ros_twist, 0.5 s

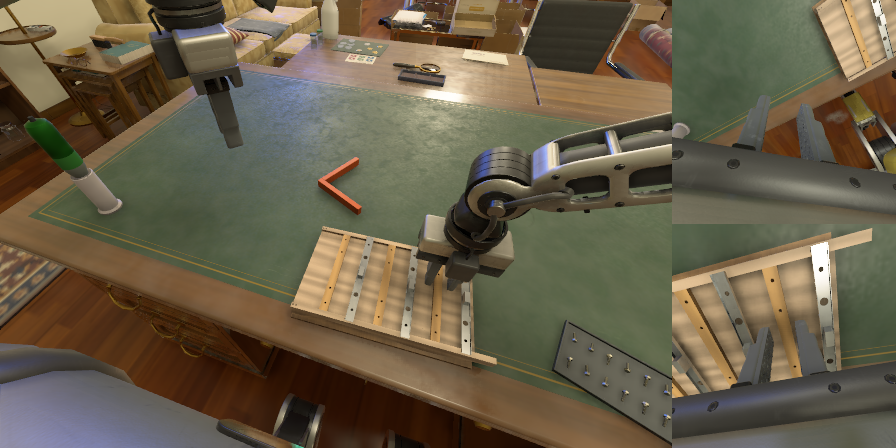R 377 -76 54, 1 1 -100, 2 -100 -1, 25. L 390 255 258, 0 0 -100, -71 -71 0, 30. Base. Head 17 50. Camera 114 23 460, 61 19 -77, 29 -96 0

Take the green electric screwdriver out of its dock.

right_twist: {linear: {x: 0.002, y: 0.002, z: 0.067}, angular: {x: 0.00, y: 0.00, z: 0.00}}
right_gripper: {position: 0.025}
left_twist: {linear: {x: 0.000, y: 0.000, z: 0.000}, angular: {x: 0.00, y: 0.00, z: 0.00}}
left_gripper: {position: 0.030}
cmd_vel: {linear: {x: 0.000, y: 0.000}, angular: {z: 0.000}}
head: {pan: 0.00, tilt: 0.00}
